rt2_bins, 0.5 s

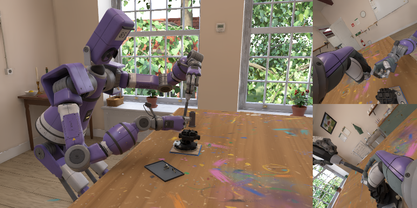R 554 33 929, 26 96 -10, 97 -26 1, 0, tips 18 39 106, 19 54 107, 6 45 62, -10 43 56. L 563 68 1047, -1 -33 -94, -26 91 -32, 21, tips 17 -30 123, 23 -67 125, 6 -65 124, -10 -43 56. Base. Camera 816 -1068 1256, -34 91 -22, 94 34 -1

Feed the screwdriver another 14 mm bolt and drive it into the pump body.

0 128 128 128 128 128 128 255 128 128 128 128 128 128 128 128 128 128 128 128 126 125 130 142 138 173 240 128 128 128 128 128 128 128 128 128 128 128 128 128 128 128
